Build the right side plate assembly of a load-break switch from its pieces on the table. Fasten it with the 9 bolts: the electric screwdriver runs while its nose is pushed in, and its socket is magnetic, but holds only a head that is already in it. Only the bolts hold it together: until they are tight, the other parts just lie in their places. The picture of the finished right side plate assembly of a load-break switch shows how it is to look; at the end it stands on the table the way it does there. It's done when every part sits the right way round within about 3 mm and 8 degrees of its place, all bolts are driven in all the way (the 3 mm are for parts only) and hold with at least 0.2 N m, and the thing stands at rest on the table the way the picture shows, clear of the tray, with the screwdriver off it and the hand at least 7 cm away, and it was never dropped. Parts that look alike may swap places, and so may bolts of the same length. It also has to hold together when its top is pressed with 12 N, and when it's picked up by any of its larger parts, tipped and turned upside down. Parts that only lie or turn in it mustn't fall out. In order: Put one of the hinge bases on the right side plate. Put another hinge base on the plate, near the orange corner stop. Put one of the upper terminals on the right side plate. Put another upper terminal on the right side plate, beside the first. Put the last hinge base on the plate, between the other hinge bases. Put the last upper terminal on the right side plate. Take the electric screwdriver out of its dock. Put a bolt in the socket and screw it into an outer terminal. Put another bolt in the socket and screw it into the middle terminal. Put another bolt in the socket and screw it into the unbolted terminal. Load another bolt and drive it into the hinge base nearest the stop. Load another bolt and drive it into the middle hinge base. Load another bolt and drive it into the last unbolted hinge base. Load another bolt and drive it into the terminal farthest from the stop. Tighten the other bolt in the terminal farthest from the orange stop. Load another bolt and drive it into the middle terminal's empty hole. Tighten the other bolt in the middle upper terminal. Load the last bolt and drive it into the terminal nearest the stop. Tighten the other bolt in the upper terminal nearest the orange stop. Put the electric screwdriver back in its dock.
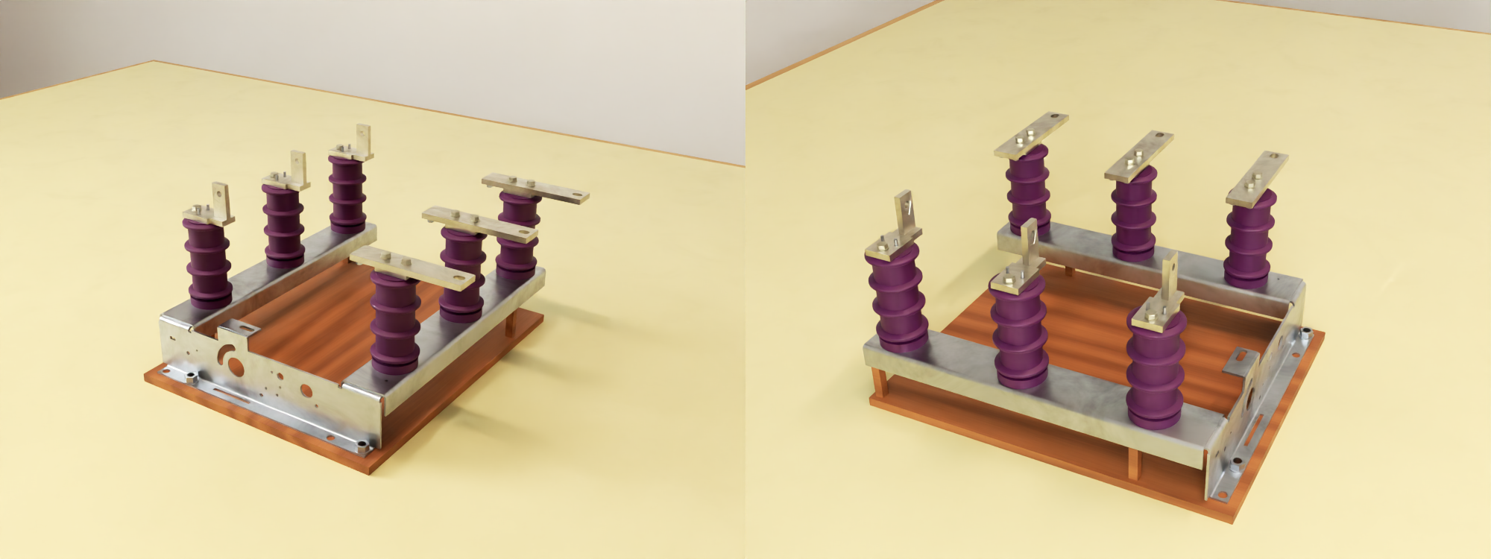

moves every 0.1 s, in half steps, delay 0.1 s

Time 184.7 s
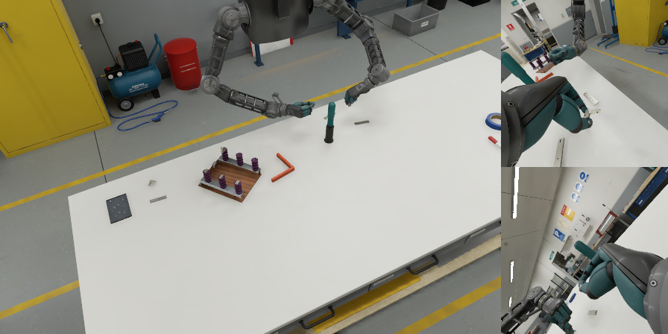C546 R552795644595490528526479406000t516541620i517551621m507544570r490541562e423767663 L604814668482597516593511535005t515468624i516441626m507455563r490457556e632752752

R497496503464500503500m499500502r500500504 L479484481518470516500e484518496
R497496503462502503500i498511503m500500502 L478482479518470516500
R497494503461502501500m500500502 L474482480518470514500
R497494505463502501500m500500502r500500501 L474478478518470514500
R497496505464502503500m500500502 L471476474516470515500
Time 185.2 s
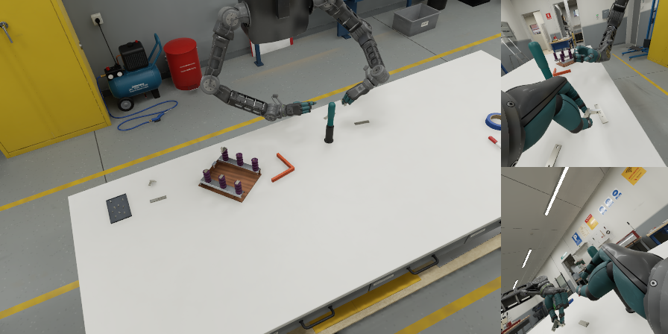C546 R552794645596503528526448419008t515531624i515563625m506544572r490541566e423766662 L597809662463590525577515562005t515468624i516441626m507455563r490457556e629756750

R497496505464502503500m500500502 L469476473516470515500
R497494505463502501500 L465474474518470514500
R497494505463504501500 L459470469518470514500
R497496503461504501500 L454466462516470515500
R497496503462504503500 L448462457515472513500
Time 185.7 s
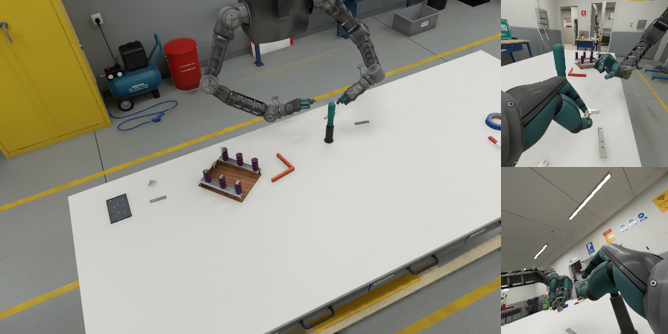C546 R551793646596514522525423441008t515530624i515563625m506544574r490540566e422766661 L587801654444579525554511583005t515468624i516441626m507455563r490457556e626759750

R499496502464504503500 L446460456513476511500
R498496507463504501500e498494492 L447460460511482510500
R498496507463504501500 L453464466508486506500
R497496505463504501500 L465474474503492503500
R497496505463504501500 L480484484500496502500
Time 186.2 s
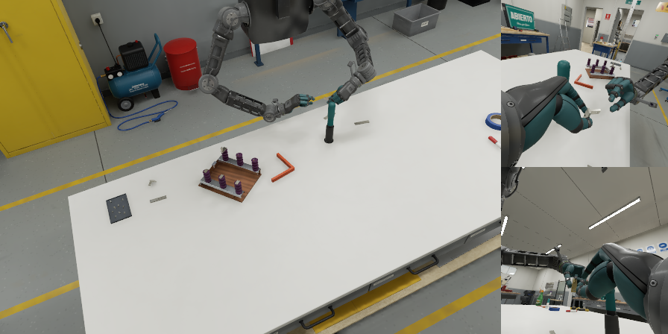C546 R550793647597522512525408470008t515530624i515563625m506544574r490540566e421764660 L572791644434571522537506593005t515468624i516441626m507455563r490457556e623763744

R498496507464504503500 L490492492500498502500
R498498507464504503500 L498498499
R497498505463504501500
R497496505461504501500
R499496504461504501500
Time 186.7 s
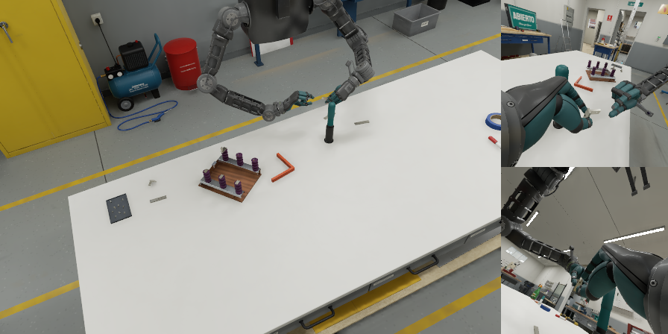C546 R550792648597526499526403503008t515530624i515563625m506544574r490540566e420763660 L571789642433571522536506593005t515468624i516441626m507455563r490457556e622763742

R497498505463506501500
R498498507463506501500 Lt502490498
R498498507463504501500
R497498505463504501500 Lt502490497
R497498505463504501500 Lt501490497
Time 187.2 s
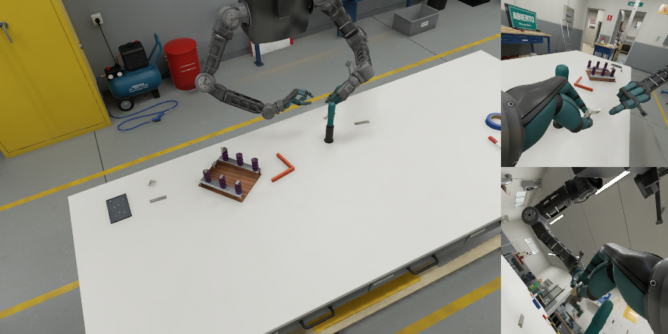C546 R549791649596524485528411536008t515530624i515563625m506544574r490540566e418763660 L571790642433571522536506593005t516468625i516441626m507455563r490457556e622763742

R497498505464504503500
R497498505464504503500
R497498505463504501500
R499498504461504501500
R499498504461504501500
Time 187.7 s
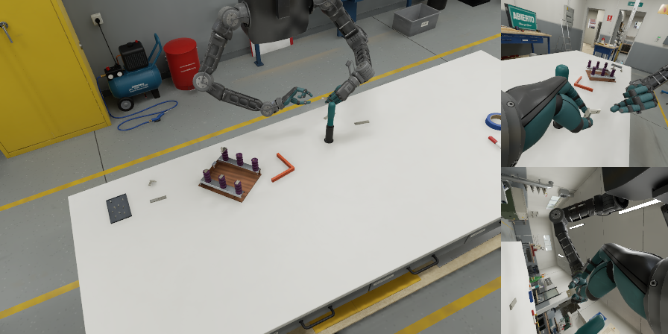C546 R548791650595518474531429563008t515530624i515563625m506544574r490540566e415761661 L571790642433571522536506593005t516468624i516441626m507455563r490457556e622763742

R497498505463502501500
R497500505464502503500
R497498505464502503500
R499498504463504501500 Lt500490497
R499500504463504501500
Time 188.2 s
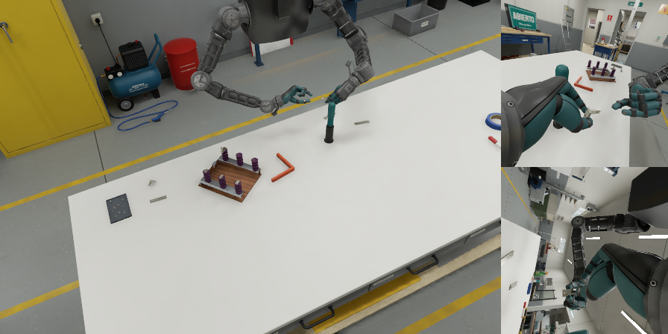C546 R547790651594509466534456583008t515530624i515563625m506544574r490540566e413760661 L571790642433571522536506593005t516468624i516441626m507455563r490457556e622763742

R497500505462502503500e491490490
R497500503462502503500
R499498502464500503500 Lt501490497
R502498501466500504500
R510498498472502503500
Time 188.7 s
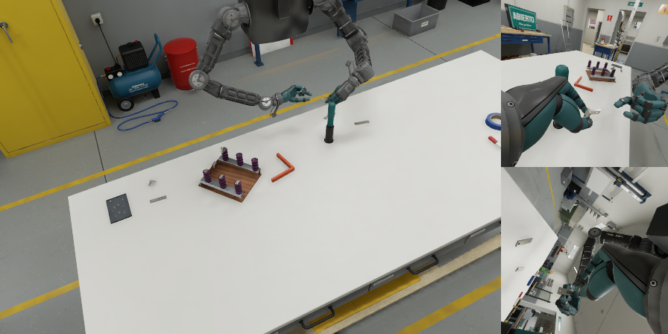C546 R547789652593498463536489593008t515530624i515563625m506544574r490540566e411758660 L571790642433571522536506593005t515468624i516441626m507455563r490457556e622764742

R519498493478502501500
R527498491486500501500
R528498489494500501500
R522498490498500500500
R515498494
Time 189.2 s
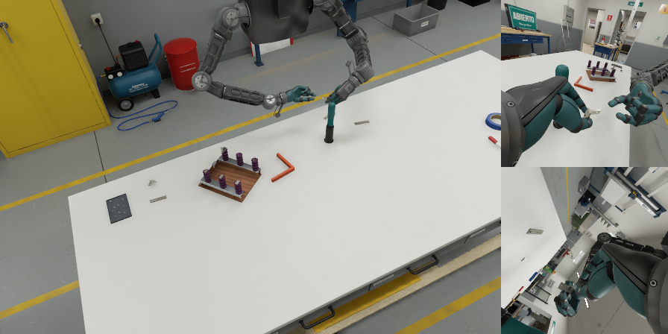C546 R553788649593494463537503593008t515530624i515563625m506544574r490540566e415759657 L571790642433571522536506593005t515468624i516441626m507455563r490457556e622764742

hold
hold
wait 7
Lt502490497
hold
hold
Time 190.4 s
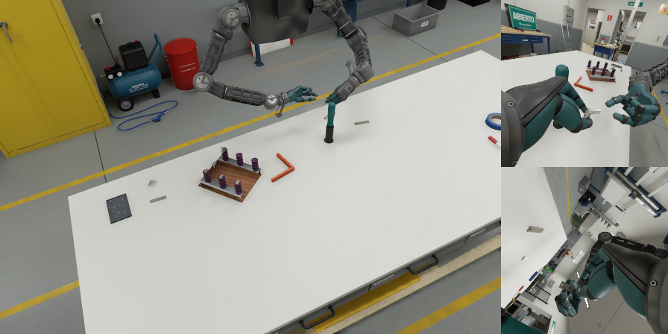C546 R554788649593494463537503593008t515530624i515563625m506544574r490540566e416759656 L571790642433571522536506593005t515468624i516441626m507455563r490457556e622764742

Lt501490497
hold
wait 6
Lt500490497
hold
hold
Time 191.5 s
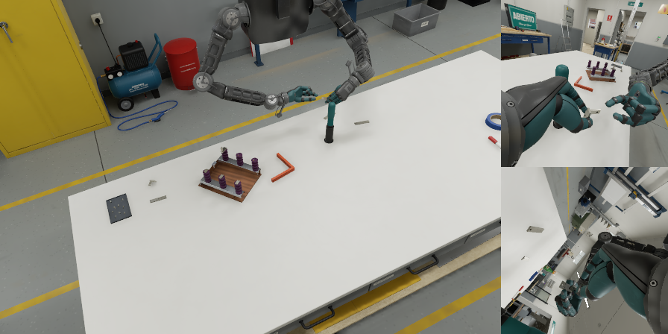C546 R554788649593494463537503593008t515530624i515563625m506544574r490540566e416759656 L571790642433571522536506593005t515468624i516441626m507455563r490457556e622764742

hold
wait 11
Lt502490498
hold
Lt502490497
hold
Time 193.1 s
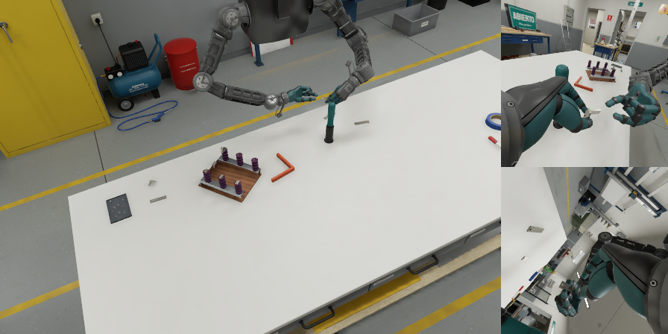C546 R554788649593494463537503593008t515530624i515563625m506544574r490540566e416759656 L571790642433571522536506593005t516468624i516441626m507455563r490457556e622764742

Lt501490497
hold
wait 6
Lt500490497
hold
hold
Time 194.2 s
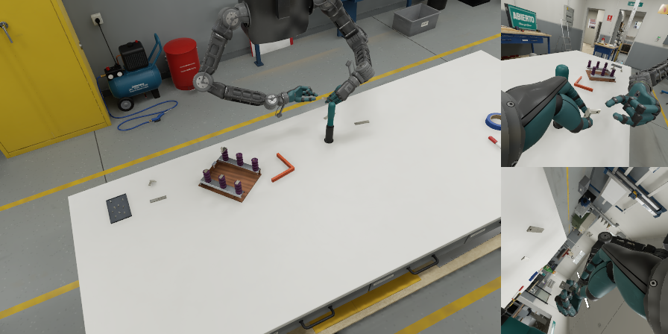C546 R554788649593494463537503593008t515530624i515563625m506544574r490540566e416759656 L571790642433571522536506593005t515468624i516441626m507455563r490457556e622764742

hold
Lt501490497
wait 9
Lt502490497
hold
hold
hold
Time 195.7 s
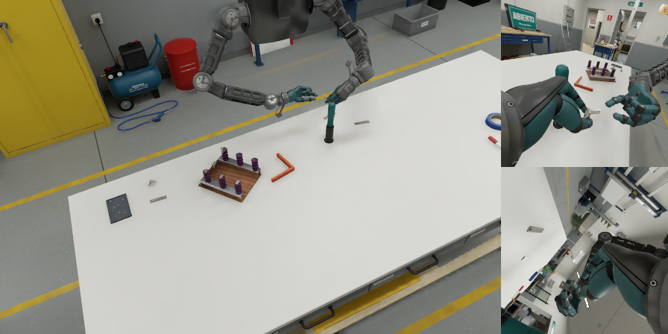C546 R554788649593494463537503593008t515530624i515563625m506544574r490540566e416759656 L571790642433571522536506593005t516468624i516441626m507455563r490457556e622764742

hold
R506500499
R511500495
R518500491500498500500
R524500490
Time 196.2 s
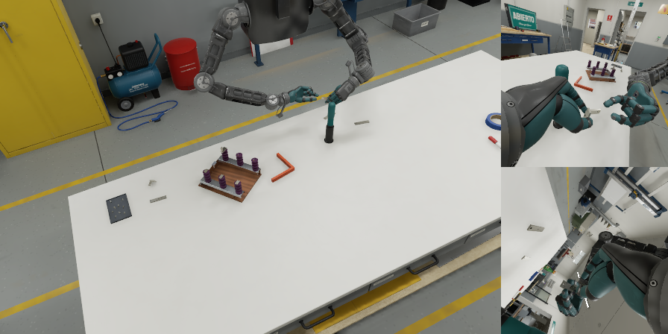C546 R556788648593494463537504593008t515530624i515563625m506544574r490540566e417760655 L571790642433571522536506593005t516468624i516441626m507455563r490457556e622764742

R528498489
R528498489 Lt500490497
R522498490
R517500492
R511500495
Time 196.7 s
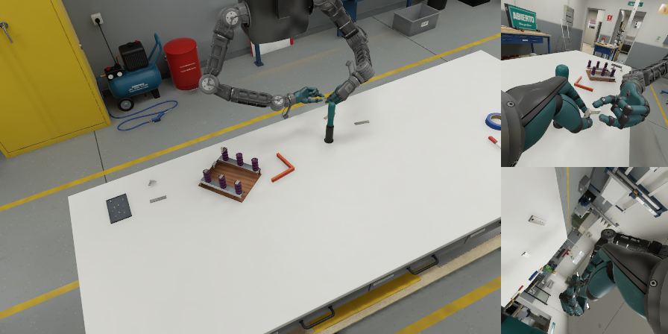C546 R563788645593494464536503593008t515530624i515563625m506544574r490540566e424761652 L571790642433571522536506593005t515468624i516441626m507455563r490457556e622764742

R506500499
R502500500
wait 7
Lt502490498
Rt500501500i500499500
Rt500505500i501495500 Lt502490497
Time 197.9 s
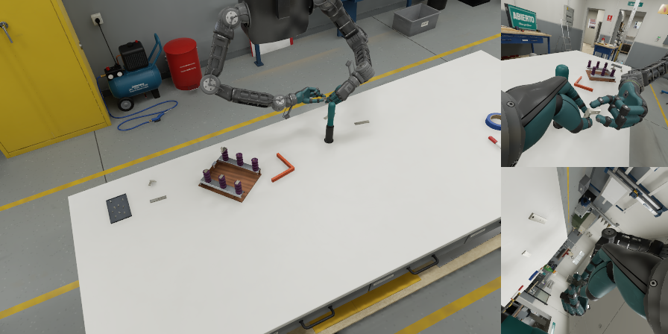C546 R564788645593494464536503593008t515530624i515563625m506544574r490540566e425761651 L571790642433571522536506593005t515468624i516441626m507455563r490457556e622764742

Lt501490497
Rt500505500i501495500
Rt499504500i500495500
Rt500504500i500495500
Rt500504500i500495500
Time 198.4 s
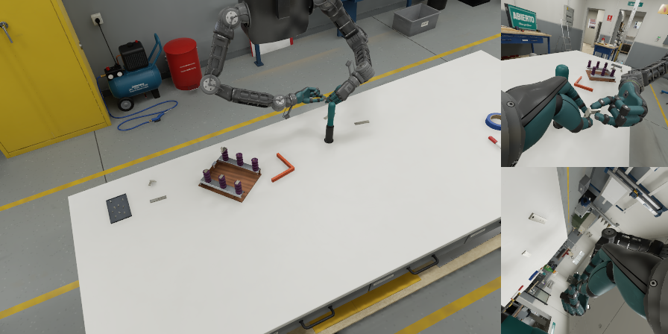C546 R564788645593494464536503593000t515536624i516557626m506544574r490540566e425761651 L571790642433571522536506593005t516468624i516441626m507455563r490457556e622764742

Rt500505500i501495500
Rt500501499i500498499
Rt500505498i501493497m500500499r500500499
Rt501509496i502490496m500500497r500500497
Rt502513496i502491496
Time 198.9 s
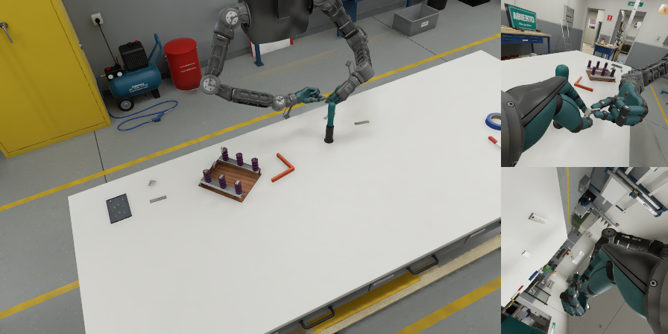C546 R564788645593494464536503593000t515537625i516553626m506544574r490540566e425761651 L571790642433571522536506593005t516468624i516440626m507455563r490457556e622764742

Rm500500497r500500497
Rt501512496i501493497m500500497r500500497
Ri501493497m500500497
Ri501493497m500500497r500500497
Ri501493497m500500497 Lt500491497
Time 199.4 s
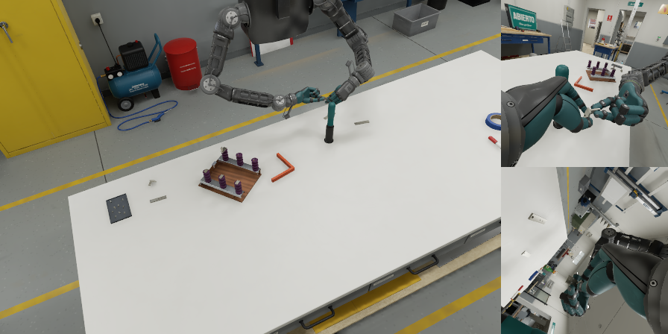C546 R564788645593494464536503593000t515538625i517551625m506544569r490541561e425761651 L571790642433571522536506593005t516468624i516440626m507455563r490457556e622764742

Ri501493497m500500497r500501497
Ri501493497m500500497
Ri501493497m500500497r500501498
Ri501493497r500501498
Ri501493497m500501498
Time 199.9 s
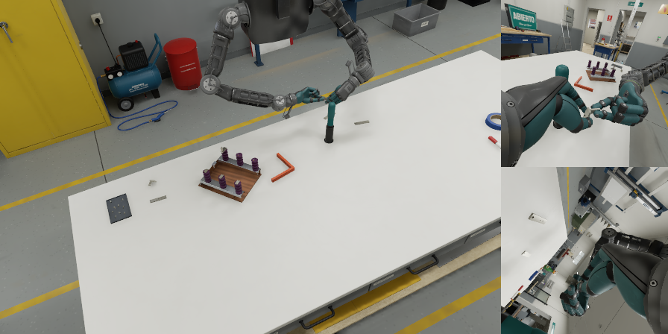C546 R564788645593494464536503593000t515538625i517551625m506544565r490542557e425761651 L571790642433571522536506593005t516467624i516440626m507455563r490457556e622764742

Ri501493497r500501499
Ri501493497
Ri501493497 Li502511496
Ri501493497
Ri501493497
Ri501493497 Lt500496499i501505499
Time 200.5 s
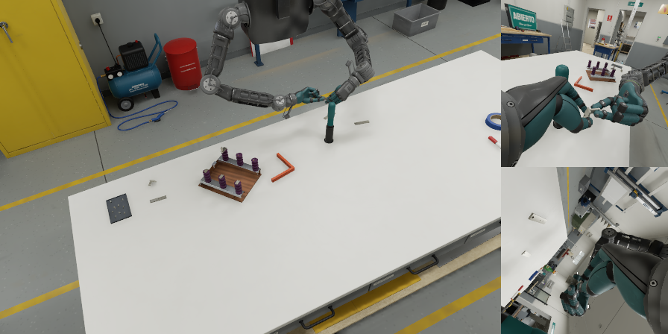C546 R564788645593494464536503593000t515538624i517551625m506545563r490543556e425761651 L571790642433571522536506593005t516467624i516440626m507455563r490457556e622764742

Ri501493497 Lt500501500i500500501
Ri501493497 Lt500503500i500498500
Ri501493497 Lt500505500i499497499
Ri501493497 Lt500509500i500491499m500501503r500501503
Rt502512496 Lt500506500i500490499r500502506
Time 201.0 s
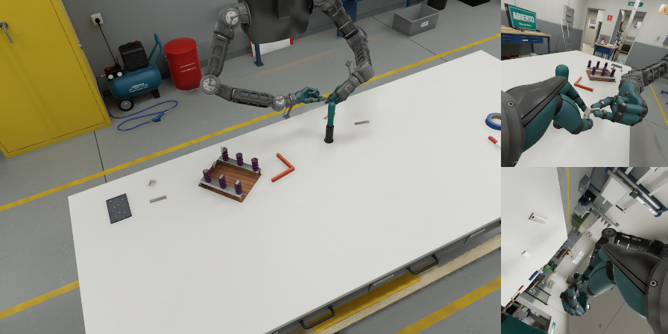C546 R564788645593494464536503593000t515537625i517551625m506545563r490543556e425761651 L571790642433571522536506593011t516471624i515436626m507455563r490457556e622764742

Ri501494497 Li500494499m500501507r500503507
Ri501494497 Li500499500m500500506r500501506
Ri501494497 Lm499500506r500500504
Ri501494497 Lt500501500i500502500m499500504r500500503
Ri501494497 Li500501500
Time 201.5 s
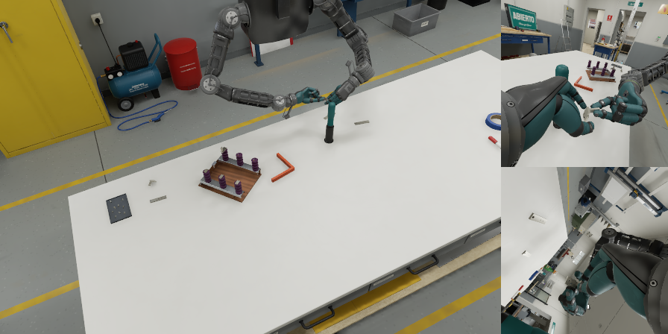C546 R564788645593494464536503593000t515537625i517551625m506545563r490543556e425761651 L571790642433571522536506593019t516476624i515429625m506456572r490460565e622764742

Ri501494497
Ri501494497 Lm500500501
Ri501494497
Ri501494497
Ri501494497
Ri501494497
Ri501494497
Ri501494497 L502498500
Rt503513496i501494497 L507492496
L517482494
L527472491
Ri501494497 L533466490
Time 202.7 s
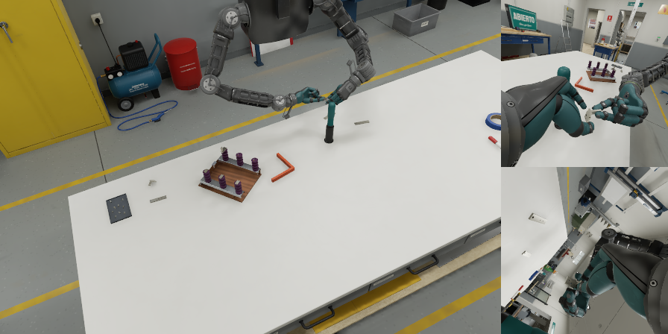C546 R564788645593494464536503593000t515537625i517551625m506545563r490543556e425761651 L572788641433571522536506593019t516477624i515429625m506456574r490460566e623763742

Ri501494497 L534464489
Ri501494497 L529470493
Ri501494497 L521480493
Ri501495497 L512490497
Ri501495497 L504496499
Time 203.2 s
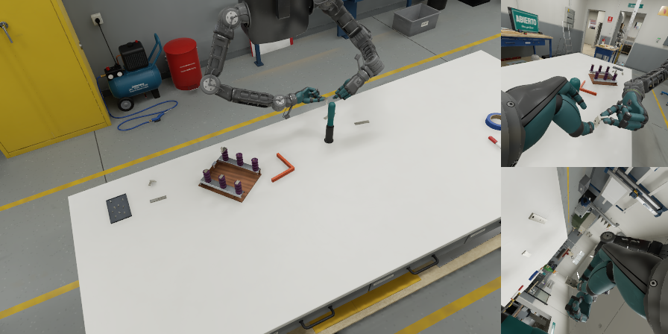C546 R564788645593494464536503593000t515537625i517551625m506545563r490543556e425761651 L580780639433571522536506593019t516477624i515429625m506456574r490460566e627760739

Ri501495497
Ri501494497
Ri501495497
Ri501495497
Ri501495497
Ri501495497
Ri501495497
Ri501495497
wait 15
Rt503514495
hold
hold
hold
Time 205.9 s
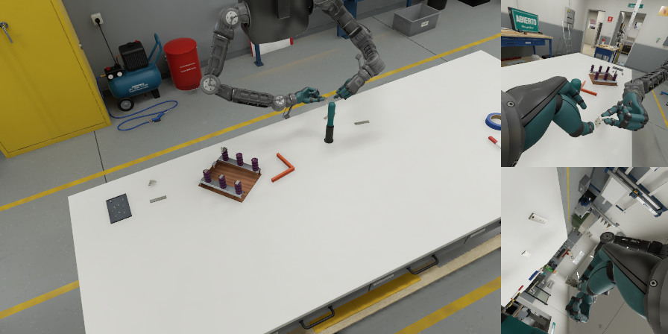C546 R564788645593494464536503593000t516538624i517551625m506545563r490543556e425761651 L581779639433571522536506593019t516477624i515429625m506456574r490460566e627760739

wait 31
Ri501494497
Ri501494497
Ri501494497
Ri501495497
Ri501495497
Rt502513495
Ri501494497
Ri501494497
Ri501495498
